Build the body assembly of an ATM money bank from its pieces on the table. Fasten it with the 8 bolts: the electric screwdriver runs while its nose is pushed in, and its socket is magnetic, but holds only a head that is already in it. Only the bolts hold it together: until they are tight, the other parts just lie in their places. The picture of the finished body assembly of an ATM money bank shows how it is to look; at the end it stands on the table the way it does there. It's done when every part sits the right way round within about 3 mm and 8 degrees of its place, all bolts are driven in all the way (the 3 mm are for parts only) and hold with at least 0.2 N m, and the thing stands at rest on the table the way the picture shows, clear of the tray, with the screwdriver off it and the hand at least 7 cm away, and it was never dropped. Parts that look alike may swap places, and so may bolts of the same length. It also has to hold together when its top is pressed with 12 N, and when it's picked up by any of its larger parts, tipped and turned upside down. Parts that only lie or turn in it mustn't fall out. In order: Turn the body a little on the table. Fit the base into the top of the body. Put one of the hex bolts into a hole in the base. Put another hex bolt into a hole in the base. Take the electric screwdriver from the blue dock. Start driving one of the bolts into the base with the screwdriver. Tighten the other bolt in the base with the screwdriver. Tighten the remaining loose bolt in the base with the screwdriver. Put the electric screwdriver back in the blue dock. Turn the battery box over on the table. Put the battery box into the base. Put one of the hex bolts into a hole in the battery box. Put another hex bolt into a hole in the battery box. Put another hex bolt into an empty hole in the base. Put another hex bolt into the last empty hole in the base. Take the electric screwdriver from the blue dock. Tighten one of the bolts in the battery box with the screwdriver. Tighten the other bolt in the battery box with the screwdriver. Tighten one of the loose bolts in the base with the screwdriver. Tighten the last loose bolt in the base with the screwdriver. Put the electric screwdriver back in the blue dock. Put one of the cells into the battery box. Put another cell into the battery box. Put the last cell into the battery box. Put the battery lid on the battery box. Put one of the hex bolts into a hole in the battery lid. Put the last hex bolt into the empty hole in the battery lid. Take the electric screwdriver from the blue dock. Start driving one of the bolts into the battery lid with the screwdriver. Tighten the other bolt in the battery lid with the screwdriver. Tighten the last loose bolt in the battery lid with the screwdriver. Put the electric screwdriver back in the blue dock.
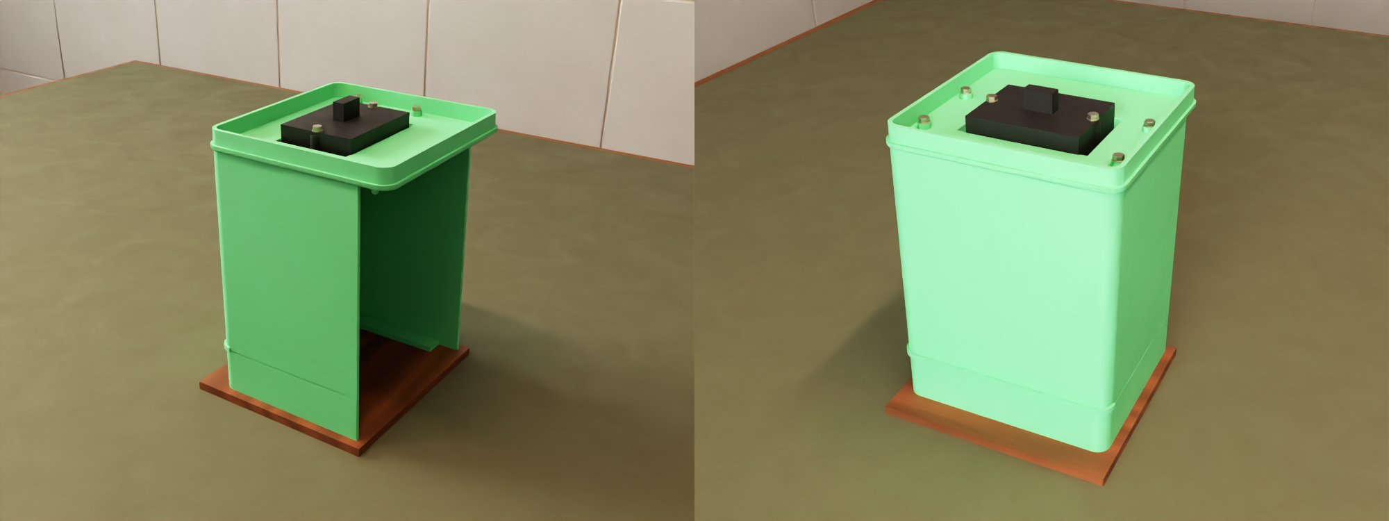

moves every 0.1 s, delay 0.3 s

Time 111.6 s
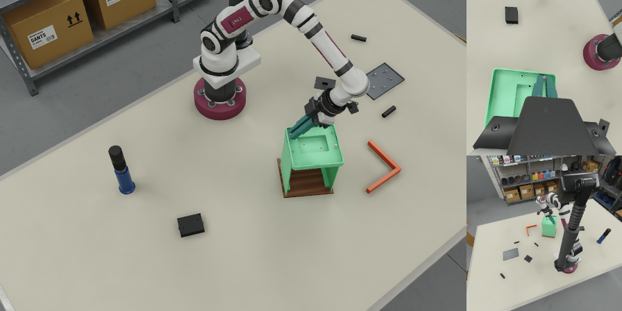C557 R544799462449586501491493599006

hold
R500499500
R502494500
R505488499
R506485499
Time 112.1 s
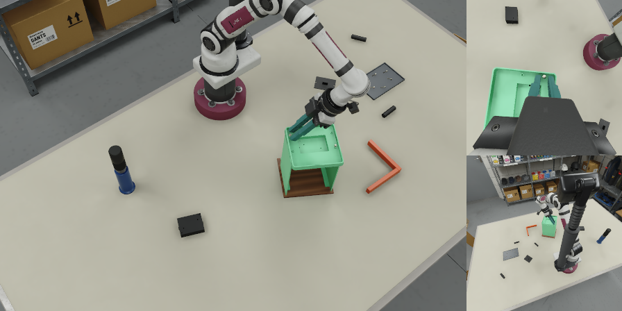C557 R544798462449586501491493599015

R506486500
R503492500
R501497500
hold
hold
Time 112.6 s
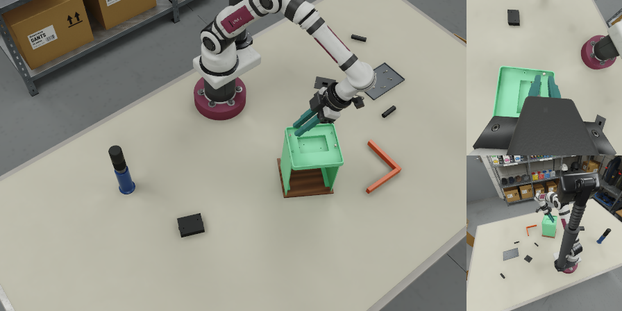C557 R546792462449586501491493599015

hold
hold
hold
hold
hold
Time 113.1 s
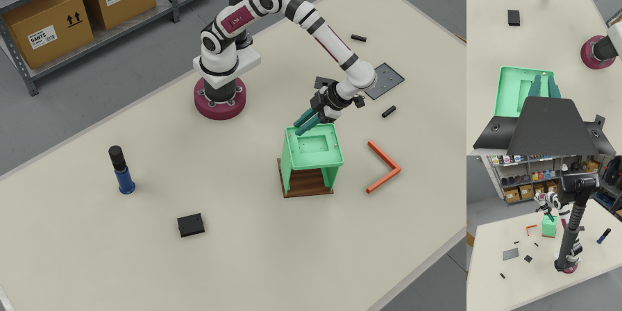C557 R546792462449586501491493599015

hold
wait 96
R500500500500500500540
R495500499500501500540
R488499498500502499538
R476496497501503498500
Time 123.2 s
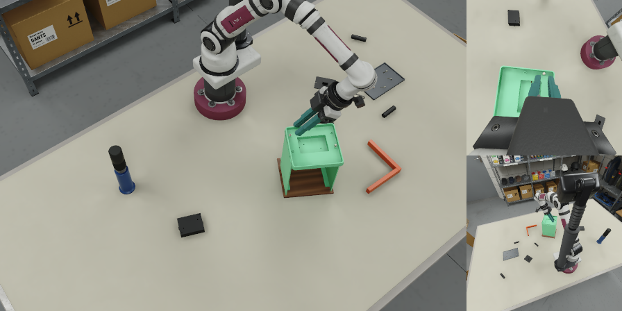C557 R546792462449586501491493599015

R464493495501504498500
R455492493500505498500
R451493493500506497500
R449493494500507497500
R448492494500507498500
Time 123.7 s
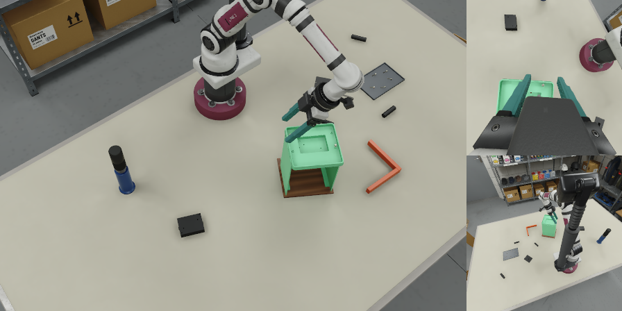C557 R534790460452588504496493600055

R449494494500507498500
R448497494500506498500
R447499493499506498500
R446499492499506498500
R446499491499507499500
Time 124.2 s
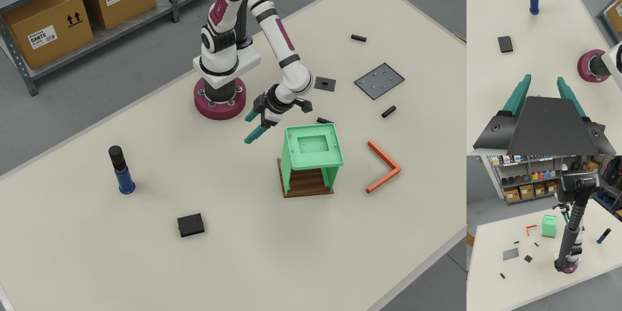C557 R511787458458590509506493600055

R448500491499507500500
R448501492498506500500
R448502493497506500500
R447503493497506500500
R447504492498506500500
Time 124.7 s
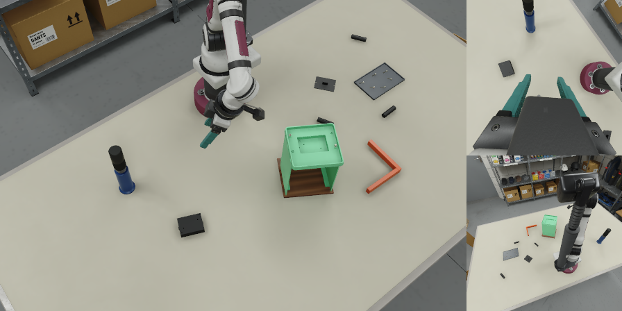C557 R480787454465593513520493598055

R448505492498506501500
R448506492497506501500
R448508491497506501500
R449511491497506501500
R454516492498505501500
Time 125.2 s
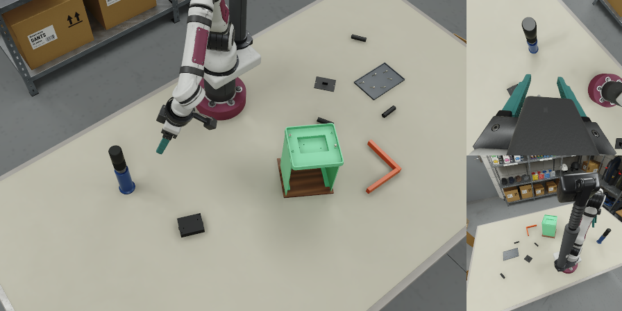C557 R453790450468594514531496595055

R461521495498504502500
R473521498
R486518500
R494511500499500501500
hold
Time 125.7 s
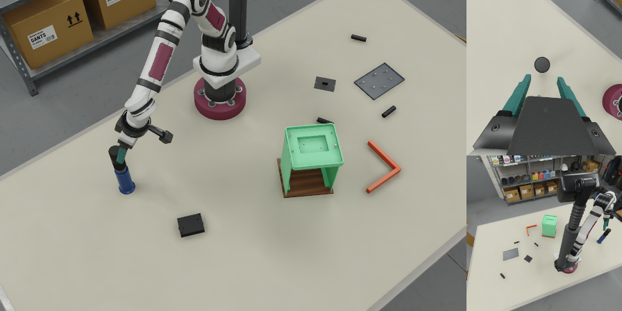C557 R430798447470594513540500592055

hold
hold
R500500500
hold
hold
hold
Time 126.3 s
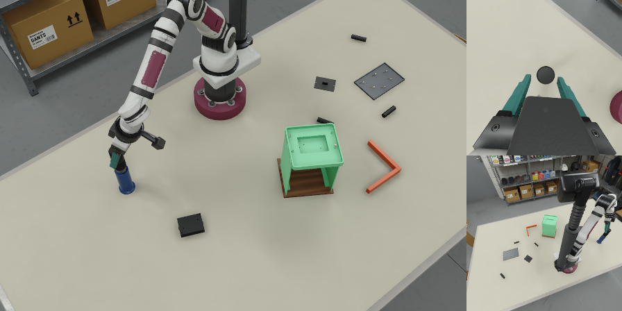C557 R428802447469594513540501592055

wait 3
R499502500
R497507501
R495513503
R494519504
R493521504
R493518503
R495513503
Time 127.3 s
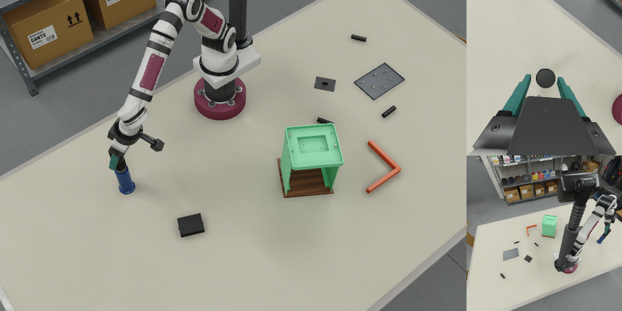C557 R426807448469594513540501592055

R498507502
hold
hold
R500500500500500500460
R500500500500500500460
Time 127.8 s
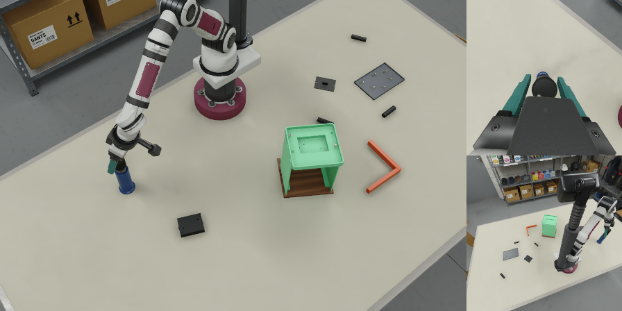C557 R424813449469594513540501592055

R500500500500500500460
R500500500500500500461
R500500500
hold
hold
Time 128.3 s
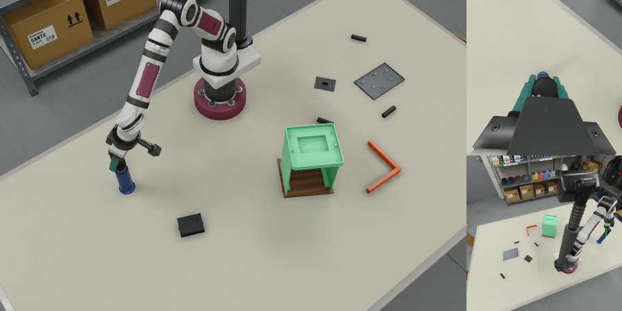C557 R424812449469594513540501592036

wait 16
R500499500
R500493500
R500484500
R499470500
R499457500
R499447500
R502446499500499500500
R516453499500492500500
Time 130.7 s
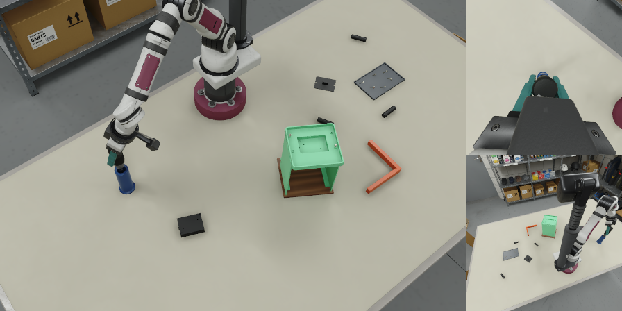C557 R423801449469594512540501592036

R533462500501485500500
R545470500501480499500
R550475499501477498500
R552477499501475498500
R553478500501475498500
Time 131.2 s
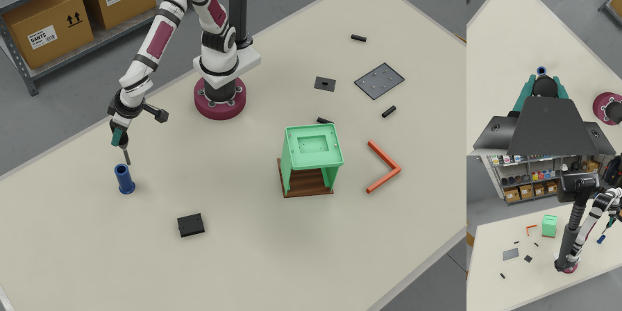C557 R435779449467594507522501598036

R554479500501475498500
R554479500501475498500
R554479500500475497500
R556478499500474497500
R556480499500474498500
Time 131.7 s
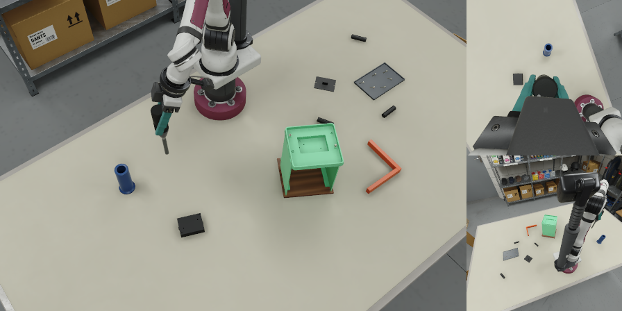C557 R462767449469595493477499597036

R557481500500473499500
R557484501500473498500
R558486501501473498500
R558489501500473498500
R559493502500472499500
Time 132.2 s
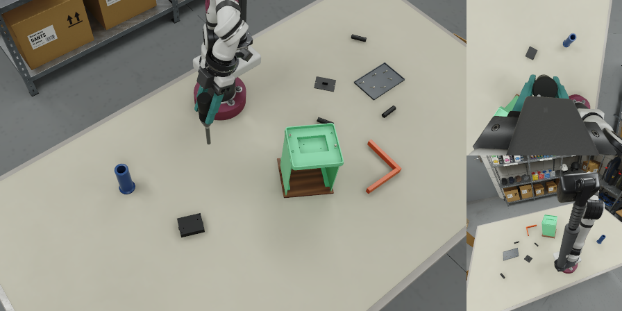C557 R491757448477595480435500576036

R560496502500472499500
R560498501500472499500
R559498501499472498500
R560498502499472498500
R560500502499472499500
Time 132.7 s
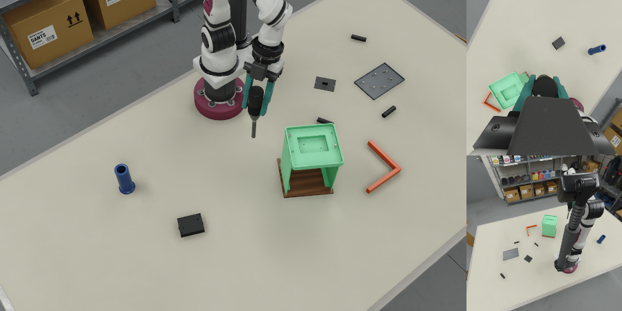C557 R522754449488595472407499537036

R560501502499472499500
R560503502499471499500
R559505502498472499500
R556510502498474498500
R550513502498477498500
